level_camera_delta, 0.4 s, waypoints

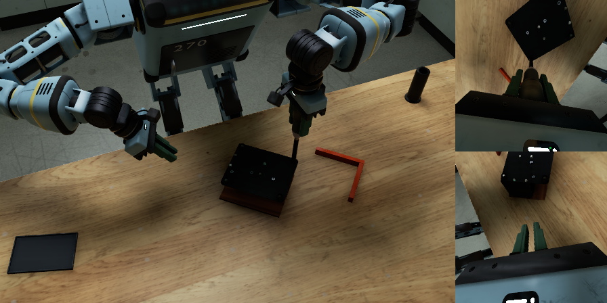R -145 905 754, 64 77 0, 1 0 -100, 12. L 157 808 759, 1 100 0, -42 0 91, 35. Camera 1022, -1 77 64, 100 1 0

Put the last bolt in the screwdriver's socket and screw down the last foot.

R500500500 L500507499500500500465
